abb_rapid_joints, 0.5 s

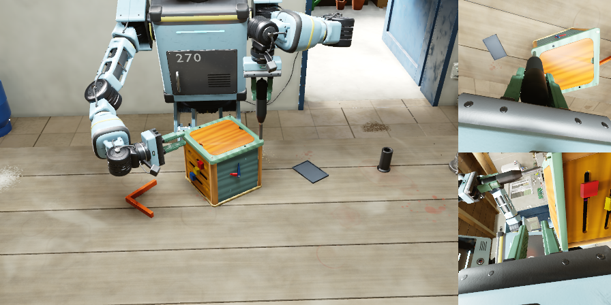R joints 81 19 -66 45 -29 99 -9, 512 -62 242, -52 85 1, -1 1 -100, 24. L joints 120 41 -83 103 101 -102 64, 465 194 363, 1 0 -100, 0 -100 0, 35. Torso joints 466. Base. Camera 1756 80 1049, -82 1 -57, 2 100 -2
T_ROB_R: MoveAbsJ [81.0,18.5,-66.4,44.5,-28.9,98.9,-9.3], vmax, fine, tool0;
T_ROB_R: g_MoveTo 23.9;
T_ROB_L: MoveAbsJ [120.1,41.4,-83.1,103.4,101.5,-101.8,63.8], vmax, fine, tool0;
T_ROB_L: g_MoveTo 34.7;
Set_torso [465.9];
Set_base [0.0,0.0,0.0];

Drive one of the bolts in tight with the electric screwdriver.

T_ROB_R: MoveAbsJ [81.1,18.4,-66.4,44.4,-28.9,98.9,-9.3], vmax, fine, tool0;
T_ROB_L: MoveAbsJ [119.6,41.7,-83.2,103.9,100.9,-101.2,63.8], vmax, fine, tool0;
T_ROB_L: g_MoveTo 24.2;
Set_base [0.1,0.1,0.0];
